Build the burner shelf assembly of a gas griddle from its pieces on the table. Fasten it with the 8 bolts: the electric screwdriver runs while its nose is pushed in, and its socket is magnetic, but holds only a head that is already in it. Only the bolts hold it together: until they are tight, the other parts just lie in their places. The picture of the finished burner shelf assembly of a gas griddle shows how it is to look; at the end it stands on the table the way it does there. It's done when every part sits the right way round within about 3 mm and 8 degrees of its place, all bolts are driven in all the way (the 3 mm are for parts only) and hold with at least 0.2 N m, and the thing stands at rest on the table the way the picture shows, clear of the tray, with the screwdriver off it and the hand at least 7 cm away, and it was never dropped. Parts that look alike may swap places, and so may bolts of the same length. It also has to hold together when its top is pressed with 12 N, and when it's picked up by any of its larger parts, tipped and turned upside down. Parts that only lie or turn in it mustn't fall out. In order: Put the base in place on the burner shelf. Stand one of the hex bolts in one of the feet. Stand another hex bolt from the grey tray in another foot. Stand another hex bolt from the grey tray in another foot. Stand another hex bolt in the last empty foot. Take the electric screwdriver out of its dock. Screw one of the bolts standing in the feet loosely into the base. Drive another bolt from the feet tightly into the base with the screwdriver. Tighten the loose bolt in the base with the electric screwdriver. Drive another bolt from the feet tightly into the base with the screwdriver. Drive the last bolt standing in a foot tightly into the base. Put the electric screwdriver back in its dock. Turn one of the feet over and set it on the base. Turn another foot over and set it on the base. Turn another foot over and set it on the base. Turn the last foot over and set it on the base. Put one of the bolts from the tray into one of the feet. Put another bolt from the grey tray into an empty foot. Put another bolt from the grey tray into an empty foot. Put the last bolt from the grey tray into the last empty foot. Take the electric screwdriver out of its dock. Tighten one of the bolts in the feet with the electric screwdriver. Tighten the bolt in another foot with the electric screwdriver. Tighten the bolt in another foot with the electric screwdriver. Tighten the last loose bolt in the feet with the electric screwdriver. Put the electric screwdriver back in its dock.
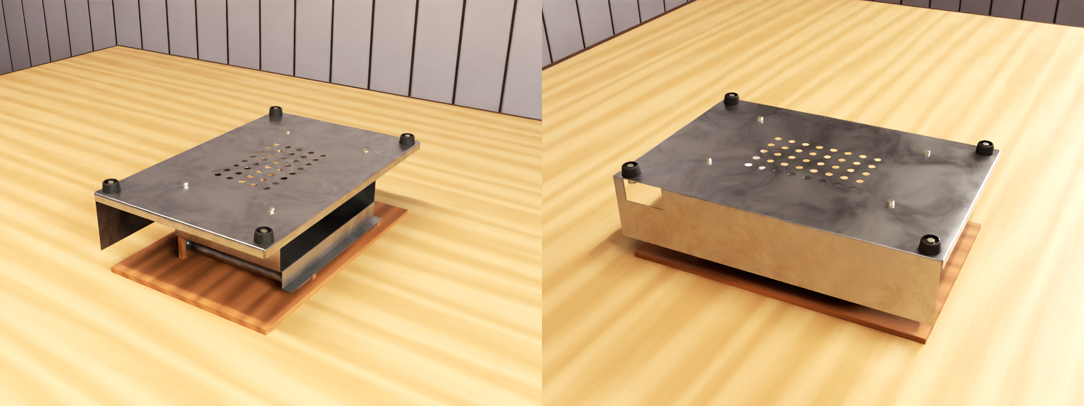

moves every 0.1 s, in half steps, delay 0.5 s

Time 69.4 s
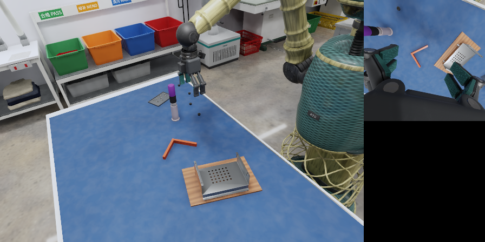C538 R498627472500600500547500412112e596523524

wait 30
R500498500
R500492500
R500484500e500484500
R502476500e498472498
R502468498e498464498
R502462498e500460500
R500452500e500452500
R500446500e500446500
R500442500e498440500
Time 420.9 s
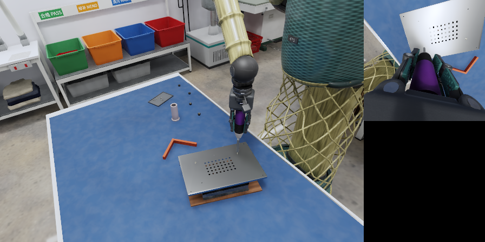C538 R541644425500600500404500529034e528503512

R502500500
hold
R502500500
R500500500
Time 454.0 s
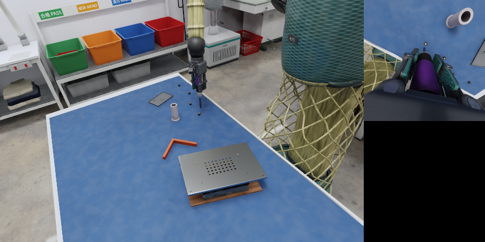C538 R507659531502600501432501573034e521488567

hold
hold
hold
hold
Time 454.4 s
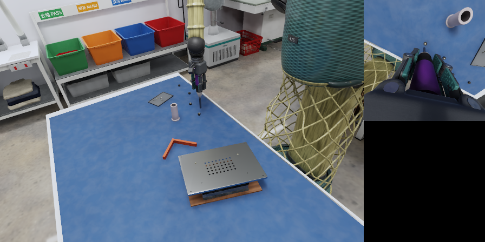C538 R507659531501600501432500573034e521488567

hold
hold
hold
hold
hold
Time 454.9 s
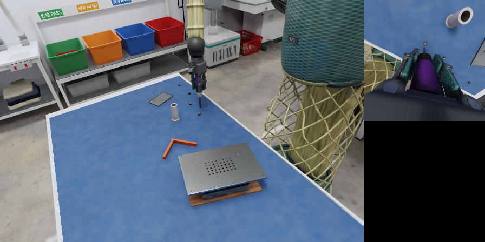C538 R507659531501600501432500573034e521488567

R500500498
R497512494498500502500
R493522493
R491524491500500502500
R493520491500500502500
R497510494
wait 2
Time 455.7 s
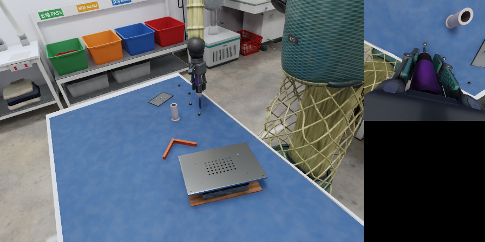C538 R507661531501600500432500573034e521489565

hold
R500498500
hold
hold
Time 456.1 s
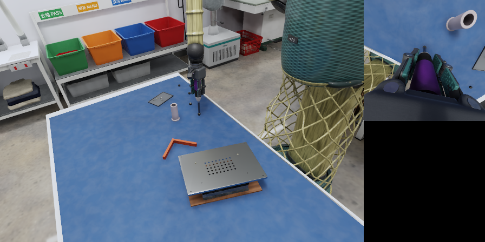C538 R505666529500600500432500573034e519492559

R500500500
R500502500
R502502500
R502502500
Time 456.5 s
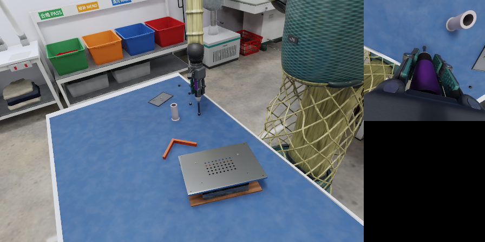C538 R505665529500600500432500573034e519492559

hold
hold
R500500500
R500500500500504502500
R500500500500518502500
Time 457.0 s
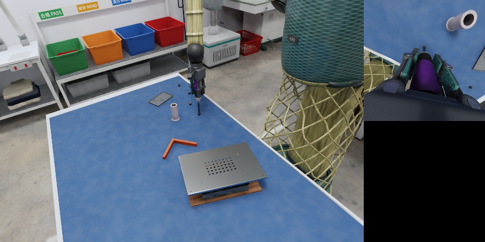C538 R505666529500600500432500573034e519492558

R500500498500532502500
R500500498500538502500
R500498500500538500500
R498498500500536500500
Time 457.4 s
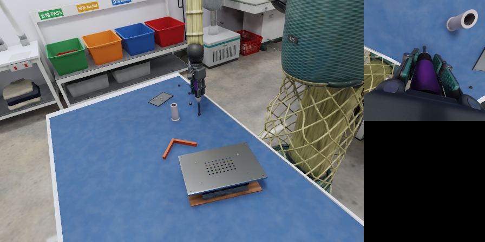C538 R505666529500600500432500573034e518493559

R498500500500536502500
R498500500500538502500
R500498498500538500500
R502500498502536500500
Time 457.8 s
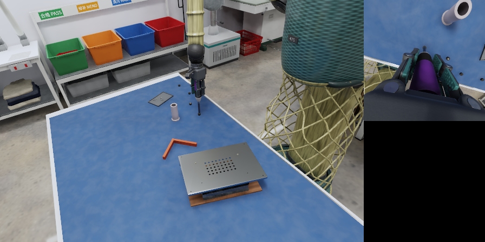C538 R506666529500600500454500589034e520491553

R502500500500538500500
R502498500500538502500
R502498500502536502500
R500500500502536500500
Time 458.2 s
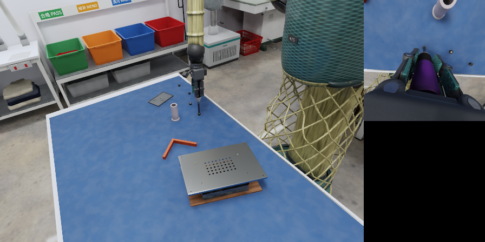C538 R505666529500600500478500597034e521491550

R498500502500538500500
R498500502500538500500
R500498500500538500500
R500500496502536500500
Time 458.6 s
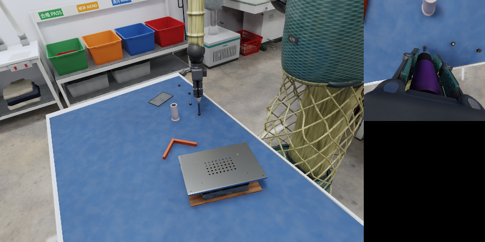C538 R506666529499600500506500600034e522491547

R502500496502536502500
R502498500500538502500
R502498502500534500500
R500500502500518500500
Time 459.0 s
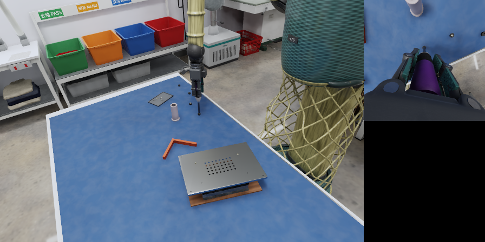C538 R505666530500600500534500594034e523490545

hold
hold
hold
Re495502511
